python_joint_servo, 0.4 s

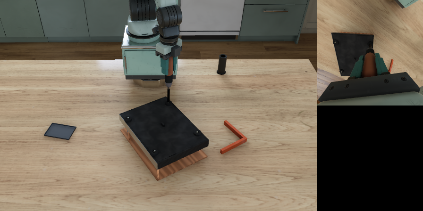R joints -8 13 12 129 -4 38 -22, 329 83 271, 0 0 -100, -71 70 0, 32. Camera 1460 63 1033, -77 -1 -64, -1 100 -1
arm.servo_j([-0.144, 0.235, 0.208, 2.250, -0.078, 0.666, -0.380])
arm.gripper.move(0.032)

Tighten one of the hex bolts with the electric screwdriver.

arm.servo_j([-0.186, 0.234, 0.160, 2.250, -0.058, 0.666, -0.139])
arm.gripper.move(0.000)
